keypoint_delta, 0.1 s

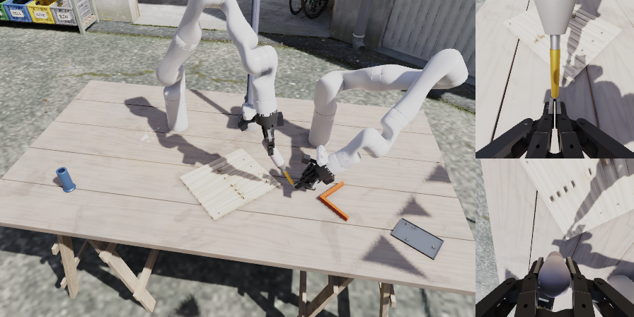R 114 790 916, 15 98 -12, -6 14 99, 35. L 236 957 895, -66 74 11, 16 0 99, 2. Camera 1017, 0 68 73, 100 0 0

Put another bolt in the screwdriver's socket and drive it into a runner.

R500500500501502510502499491 L500502500499499496501499504
